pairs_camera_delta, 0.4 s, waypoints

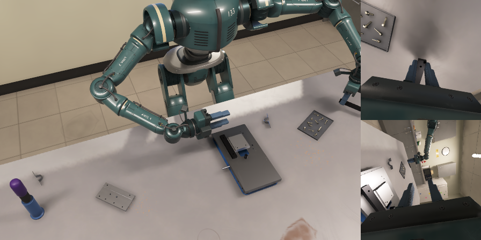R 168 -9 1214, 93 -27 23, -1 -66 -75, 36. L 735 -88 1468, -8 68 72, 55 -58 60, 20. Base. Camera 1091, 0 -66 -75

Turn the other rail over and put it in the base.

R: position x=+25 y=-8 z=+7 rotation rx=+0.0 ry=-0.3 rz=-0.4 | L: position x=-140 y=-9 z=-54 rotation rx=-10.2 ry=-8.5 rz=+19.7 grip=-20 | base forward=+0 left=+0 turn_left=+0.0
